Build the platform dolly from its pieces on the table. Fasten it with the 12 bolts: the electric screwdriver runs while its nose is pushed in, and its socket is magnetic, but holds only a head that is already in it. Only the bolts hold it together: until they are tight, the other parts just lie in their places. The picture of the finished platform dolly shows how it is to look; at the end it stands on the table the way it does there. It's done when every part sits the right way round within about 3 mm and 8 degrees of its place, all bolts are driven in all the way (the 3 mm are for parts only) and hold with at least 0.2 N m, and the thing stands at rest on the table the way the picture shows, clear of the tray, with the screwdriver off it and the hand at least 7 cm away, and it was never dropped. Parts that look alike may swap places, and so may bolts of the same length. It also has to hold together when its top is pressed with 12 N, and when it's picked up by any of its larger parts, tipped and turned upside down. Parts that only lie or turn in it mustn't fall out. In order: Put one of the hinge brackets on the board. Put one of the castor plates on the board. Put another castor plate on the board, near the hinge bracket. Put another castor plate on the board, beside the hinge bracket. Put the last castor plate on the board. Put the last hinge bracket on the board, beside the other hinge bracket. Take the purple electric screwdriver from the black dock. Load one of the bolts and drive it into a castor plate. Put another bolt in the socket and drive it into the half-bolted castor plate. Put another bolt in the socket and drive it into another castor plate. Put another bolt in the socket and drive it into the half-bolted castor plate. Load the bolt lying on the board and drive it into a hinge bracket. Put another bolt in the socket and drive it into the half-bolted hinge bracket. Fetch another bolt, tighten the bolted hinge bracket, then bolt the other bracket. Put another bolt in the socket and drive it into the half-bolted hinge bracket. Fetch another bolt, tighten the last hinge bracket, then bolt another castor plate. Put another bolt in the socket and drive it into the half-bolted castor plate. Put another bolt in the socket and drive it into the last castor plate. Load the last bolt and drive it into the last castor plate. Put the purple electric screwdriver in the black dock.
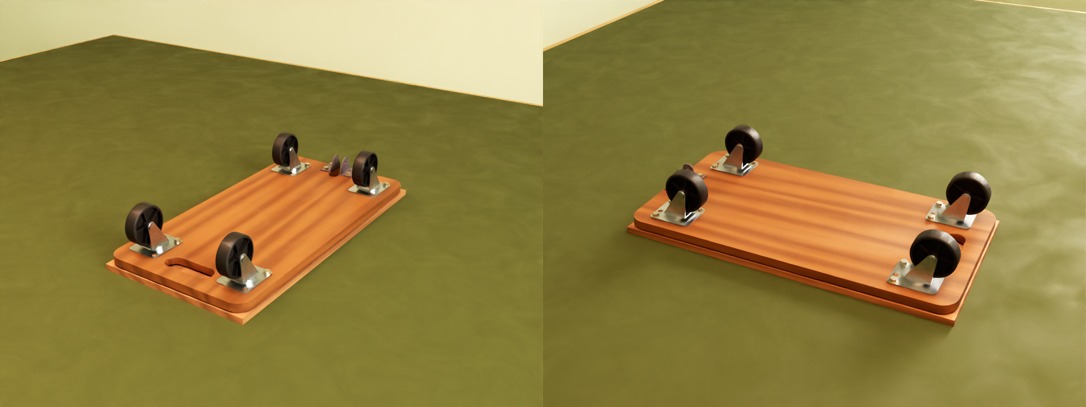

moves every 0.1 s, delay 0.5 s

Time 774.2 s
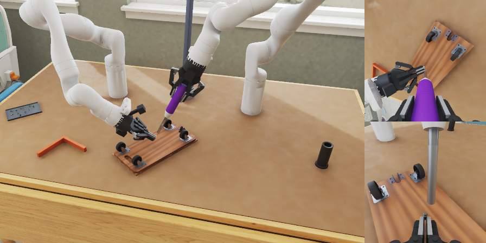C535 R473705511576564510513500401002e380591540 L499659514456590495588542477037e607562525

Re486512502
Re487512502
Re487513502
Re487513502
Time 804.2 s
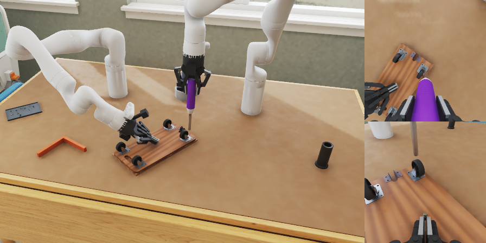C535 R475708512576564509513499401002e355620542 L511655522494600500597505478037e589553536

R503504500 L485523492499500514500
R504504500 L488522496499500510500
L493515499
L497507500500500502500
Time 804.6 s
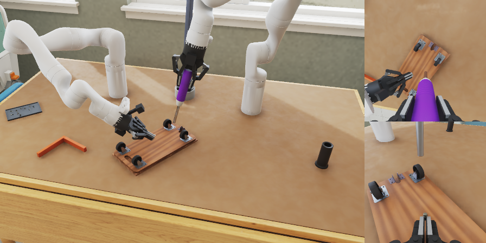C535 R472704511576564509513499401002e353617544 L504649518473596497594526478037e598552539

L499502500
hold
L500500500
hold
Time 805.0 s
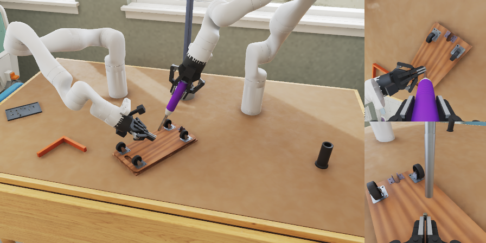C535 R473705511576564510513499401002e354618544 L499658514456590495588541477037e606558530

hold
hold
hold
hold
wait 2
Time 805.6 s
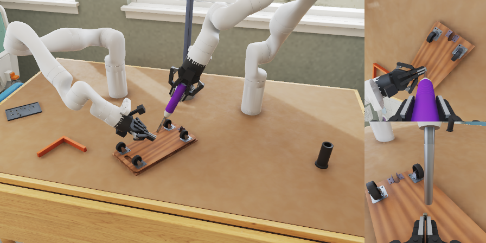C535 R473705511576564510513499401002e354618544 L498659514456590495588542477037e605559529

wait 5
L499502501
L498504501
L497507502
L497508502
L497507502
L498505500
L499503500
L499502501
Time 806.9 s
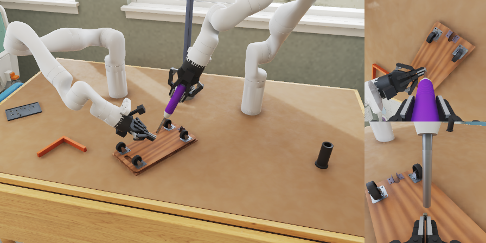C535 R473705511576564510513499401002e354618544 L498661515456590495588542477037e604559529

L498502500
R500499500 L497503500
L497505499
L497506499
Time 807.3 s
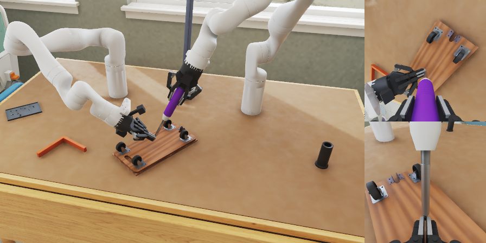C535 R473705511576564510513499401002e354618544 L497664515456590495588542477037e602559528

L497505500
L498502500
L500498500
L502496501
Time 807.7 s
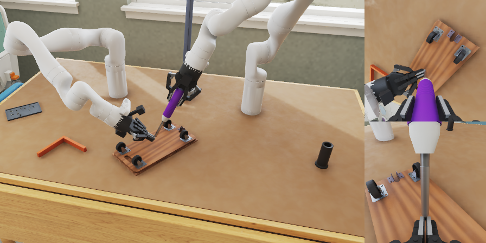C535 R472706511576564509513500401002e354618544 L496665515456590495588542477037e601559527

hold
hold
L500500500
hold
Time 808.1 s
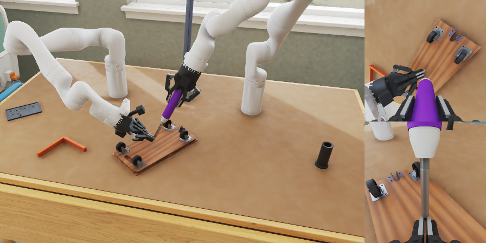C535 R472706511576564509513499401002e354618544 L495666515456590495588542477037e599559526

hold
L499500500
hold
hold
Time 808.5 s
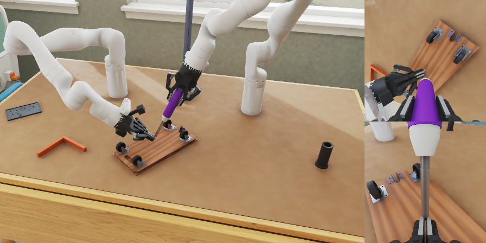C535 R472705511576564510513499401002e354618544 L496665515456590495588542477037e600559527

hold
hold
R501500500500500500514
R501500500500500500506
L500499500
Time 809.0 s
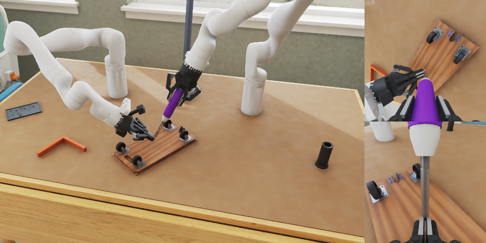C535 R472705511576564510513499401002e354618544 L496665515456590495588542477037e601559527

hold
R499501500
L500499500
hold
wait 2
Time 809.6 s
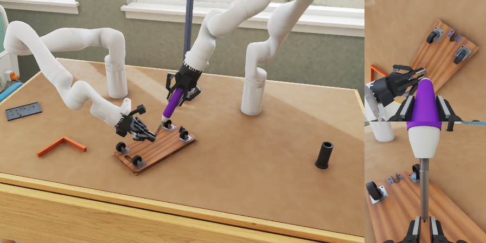C535 R473705511576564510513499401012e354618543 L496665515456590495588542477037e600559527

R497498500 L501497500
R494495500 L502496500
R489491499501501500500 L504493501500500499500
R485489501503502501497 L506490503500500497500
R479488503506505503500 L509488507501500492500
R475488507510509504506 L512487511502500487500
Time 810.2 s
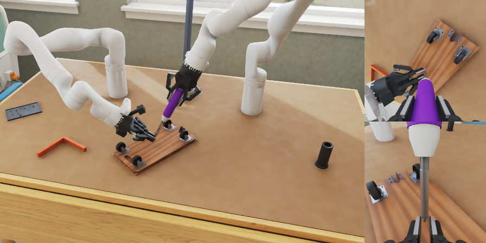C535 R473705511576564510513499401012e354618544 L496665515456590495588542477037e601559527

R473489511514513505515 L514486517502500483500e473486517
R472490513516515507500 L516487520502500480500e464482526
R473491514516516507489 L516490520502500481500e462486522
R472492515517517507500 L514495517502500483500
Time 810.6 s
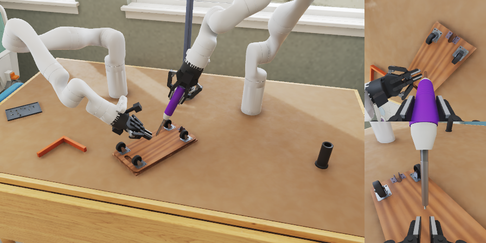C535 R468702511576564510511501401012e352615547 L497662516458590495589540477037e602559529

R472493515517517507500 L510505512501500488500
R472492515516517508500 L506514507501500492500
R472494514515518508500 L503520503
R472495515515518507500 L501521502
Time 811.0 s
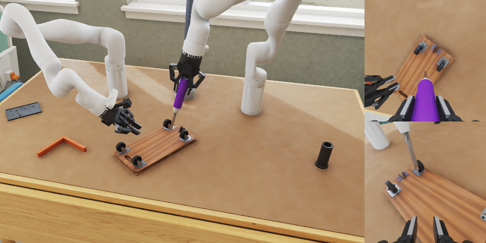C535 R457697515573568509493520402023e350603556 L503657522480598498596519478037e592553535

R472496515515519507500 L501517501
R472495515515519507500 L500510500
R472496515515519507500 L500504500
R471497515514519507500
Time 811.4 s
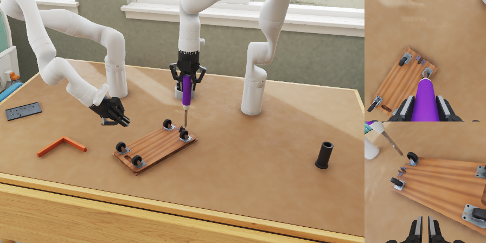C535 R445694522567574508466540415008e352589566 L507659527499600500598501478037e582553535

R471497514513519507500 L500499500
R472498515513520507500
R472499514513520507500
R471499515513520507500
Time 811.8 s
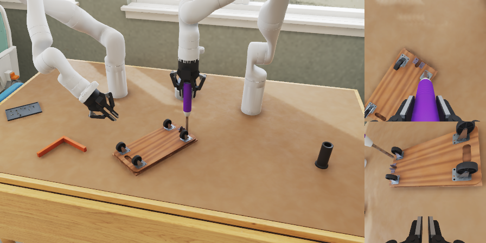C535 R433692528561579507440552439008e357577575 L508666528499600501598501478037e580555532

R472498515512521507500
R472499514511521507500
R472499514511521507500
R471499515511521507500
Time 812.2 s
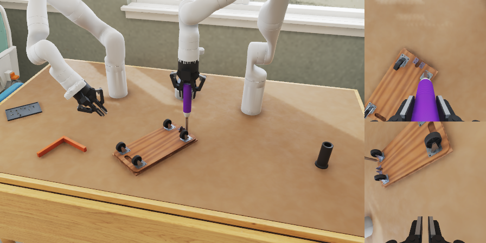C535 R421691534555583506421554470008e363568583 L508666528499600501598501478037e580555532

R472500516511521507500e511491510
R472501515510522507500
R472502515510522507500
R472502515509522506500
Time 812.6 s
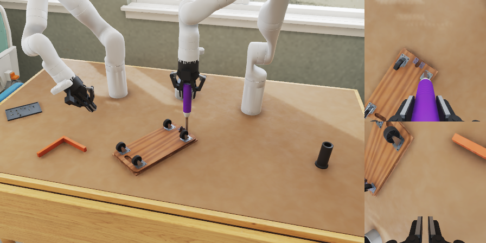C535 R409690541548587505412548506008e370561588 L508666528499600501598501478037e580555532

R472502515509522506500
R471502515508522507500
R472502514508522507500
R472502515508523507500
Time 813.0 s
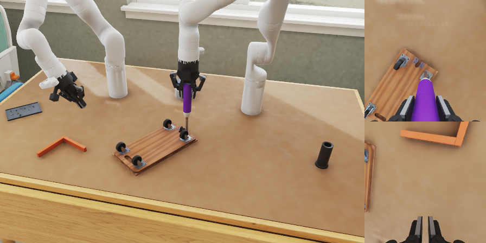C535 R397690547541591504416536541008e375557593 L508666528499600501598501478037e580555532

R472502514507523506500
R472503514506523506500
R471504514506524507500
R472504514506524507500
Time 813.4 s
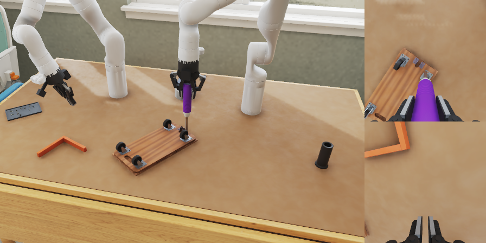C535 R385691554534594504432522570008e379555595 L508666528499600501598501478037e580555532

R472505515505523506500
R472506515505523506500
R472506515505524506500
R472505514504524506500
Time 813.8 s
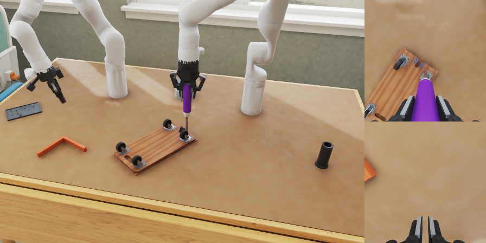C535 R373692560527596503459509591008e381553596 L508666528499600501598501478037e580555532

R471506514503524506500
R471508515503524506500
R472509515503524506500
R472510515502524506500
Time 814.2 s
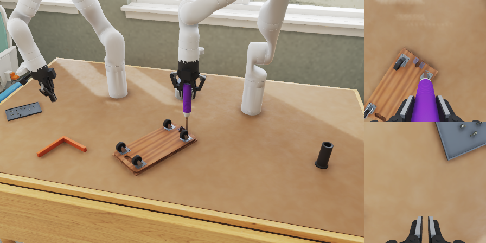C535 R361694567520598502493499600008e381553595 L508666528499600501598501478037e580555532

R472510514501524506500
R471510515501524506500e488506498
R474512514501522505500
R478515513501519504500
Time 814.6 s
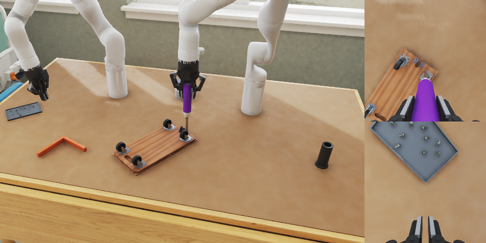C535 R348697573512599501529495596008e380554594 L508666528499600501598501478037e580555532

R485518508500513503500
R491519504500507502500
R496517502500503501500
R499512500500501501500
